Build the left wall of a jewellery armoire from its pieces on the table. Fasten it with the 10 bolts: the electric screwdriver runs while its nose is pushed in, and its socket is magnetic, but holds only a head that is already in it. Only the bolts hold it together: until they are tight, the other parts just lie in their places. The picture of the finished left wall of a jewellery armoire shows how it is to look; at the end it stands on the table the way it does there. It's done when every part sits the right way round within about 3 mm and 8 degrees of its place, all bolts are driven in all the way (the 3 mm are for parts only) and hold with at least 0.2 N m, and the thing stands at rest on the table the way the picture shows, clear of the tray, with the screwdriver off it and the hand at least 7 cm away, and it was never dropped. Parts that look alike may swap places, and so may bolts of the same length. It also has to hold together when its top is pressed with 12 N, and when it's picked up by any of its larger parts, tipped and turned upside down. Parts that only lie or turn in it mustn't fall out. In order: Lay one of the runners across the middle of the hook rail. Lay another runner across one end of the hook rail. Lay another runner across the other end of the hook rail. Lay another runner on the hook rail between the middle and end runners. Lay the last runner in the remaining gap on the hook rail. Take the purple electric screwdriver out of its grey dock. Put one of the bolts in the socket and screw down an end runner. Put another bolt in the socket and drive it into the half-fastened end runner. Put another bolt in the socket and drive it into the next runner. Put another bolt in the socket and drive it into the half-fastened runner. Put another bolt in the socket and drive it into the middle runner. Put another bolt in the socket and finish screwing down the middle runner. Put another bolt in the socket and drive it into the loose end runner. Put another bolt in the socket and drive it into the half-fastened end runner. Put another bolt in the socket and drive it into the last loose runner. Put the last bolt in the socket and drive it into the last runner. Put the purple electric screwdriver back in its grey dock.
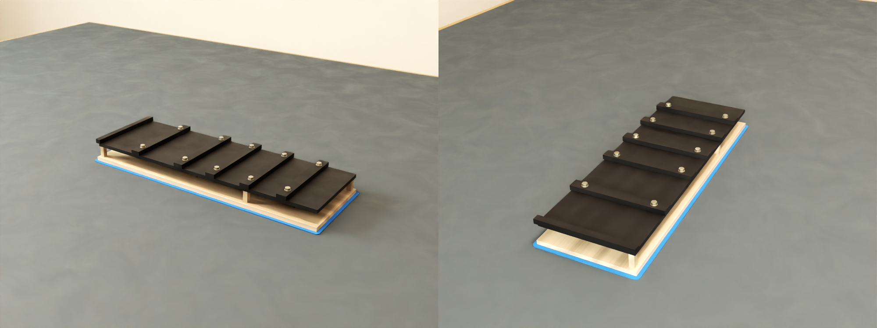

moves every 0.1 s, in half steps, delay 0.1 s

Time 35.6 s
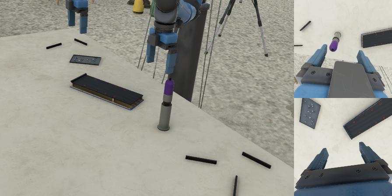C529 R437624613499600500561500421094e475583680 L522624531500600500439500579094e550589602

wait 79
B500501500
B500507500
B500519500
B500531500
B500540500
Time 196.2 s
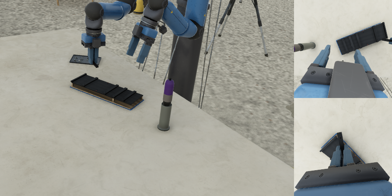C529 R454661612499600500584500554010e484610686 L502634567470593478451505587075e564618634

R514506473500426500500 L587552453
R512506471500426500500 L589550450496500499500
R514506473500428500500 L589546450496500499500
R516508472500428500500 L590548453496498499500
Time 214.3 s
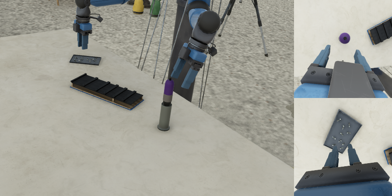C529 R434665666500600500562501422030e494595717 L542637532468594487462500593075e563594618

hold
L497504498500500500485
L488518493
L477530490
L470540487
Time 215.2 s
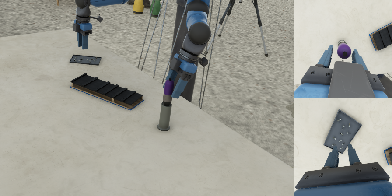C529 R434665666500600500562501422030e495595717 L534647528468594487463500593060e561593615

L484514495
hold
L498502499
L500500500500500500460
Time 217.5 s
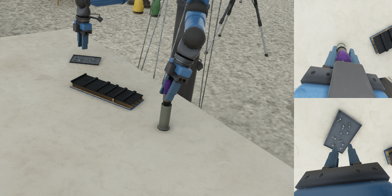C529 R434665666500600500562501422030e494595717 L531650527468594487463500593038e560593614

L502432501
L500424503
L499422502
L497422500500500500500
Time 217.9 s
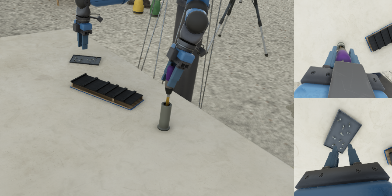C529 R434665666500600500562501422030e494595717 L531635528468594487462500593038e560593614

L496422505
L488432519
L466458547
L448486574500498500500
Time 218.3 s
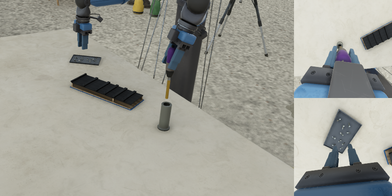C529 R434665666500600500562501422030e494595717 L529620530469594487462501592038e560592612

L441502589500494500500
L441504593500490500500
L443502590500486500500
L443500587500484503500
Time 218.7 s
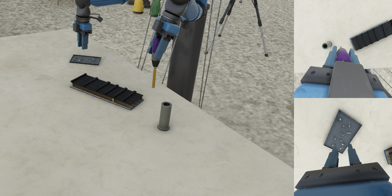C529 R434665666500600500562501422030e494595717 L516620550470594484456501590038e560595626

L440498585500482503500
L436500582502482501500
L435506584502482501500
L437512585502480501500
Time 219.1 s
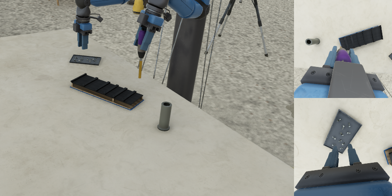C529 R434665666499600500562501422030e494595717 L502621568472594480444501583038e565595636

L435514587502480501500
L435512587502482501500
L439508585500482500500
L447504578500484500500
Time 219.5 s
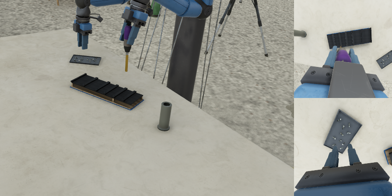C529 R434665666500600500562501422030e494595717 L488624587475594476433501574038e569595637

L459502562502488501500
L471500544502492501500
L486500522
hold
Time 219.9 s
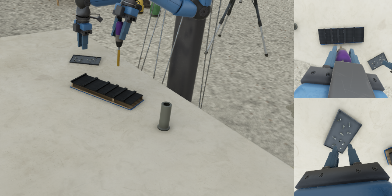C529 R434665666500600500562501422030e494595717 L480624599477594474427501568038e567595635

hold
hold
hold
hold
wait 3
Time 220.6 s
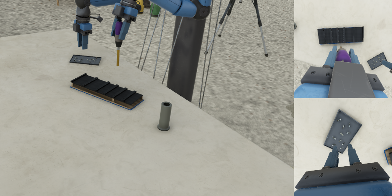C529 R434665666500600500562501422030e494595717 L480624599477594474427501568038e567595635

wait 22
R503502500500496500478
R506508499498484503500
R510516503496470505500
R515526507492454507500
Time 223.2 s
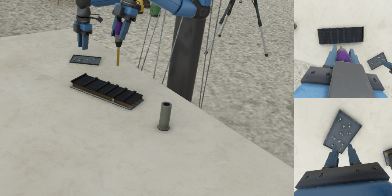C529 R435666666499600500566501425030e495595717 L480624599477594474427501568038e567595635

R516532505489444507500
R517538508489446507500
R514540505491456505500
R508540503495474504500
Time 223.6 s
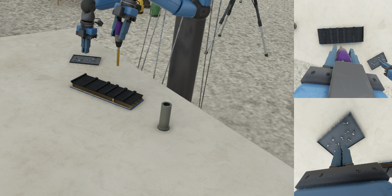C529 R438673667495600492589501455007e500595721 L480624599477594474427501568038e567595635

R503532500
R501516498500498500500
hold
hold
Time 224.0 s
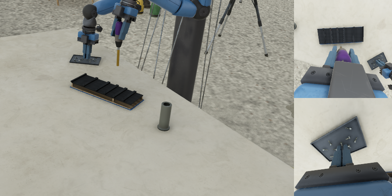C529 R439679667495599489594501466007e500595721 L480624599477594474427501568038e567595635

hold
hold
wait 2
R500500500
hold
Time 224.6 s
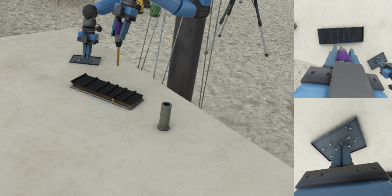C529 R439679667495599490594501466007e500595721 L480624599477594474427501568038e567595635

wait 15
R500500500
R499506502
R499512502
R499514502
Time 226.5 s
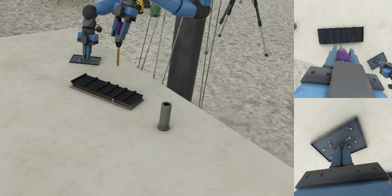C529 R439680667495599490594501466007e500595721 L480624599477594474427501568038e567595635

R500514500
R500508500
hold
hold
hold
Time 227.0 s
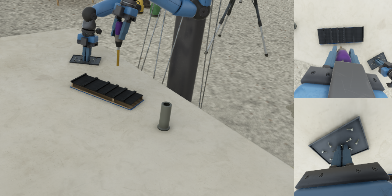C529 R439682667495599489594501466007e499595720 L480624599477594474427501568038e567595635

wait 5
R502500501500500500493
L495500506
L487502517
L479502527
L476502534
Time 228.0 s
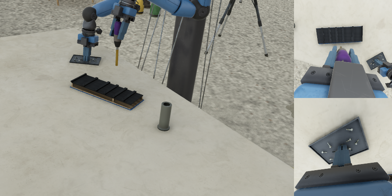C529 R439682667495599490594501466002e499595720 L478625601477594474427501568038e566595634

L477502533
L481502528
L488500516
L495498506
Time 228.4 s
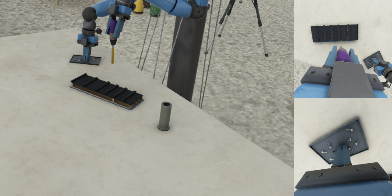C529 R439682667495599490594501466002e499595720 L474626608477594474427501568038e563595634

R500484500500502500500
R501460498500504500500
R510456487505522496500
R522468474515548491500
